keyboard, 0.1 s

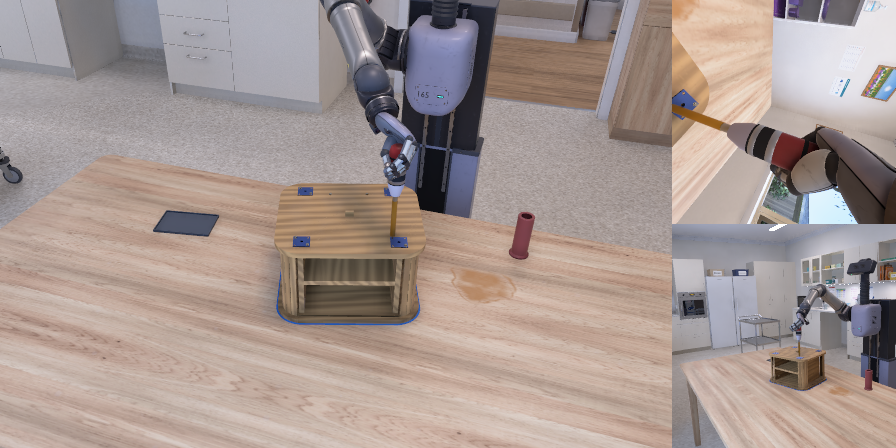R 104 558 991, -34 63 -70, 88 -6 -47, 0, tips 11 41 101, 17 40 102, 2 39 102, -10 40 102. Base. Camera 912, 0 56 83, 100 -1 0

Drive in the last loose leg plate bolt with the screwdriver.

> thumb 0 0 -1
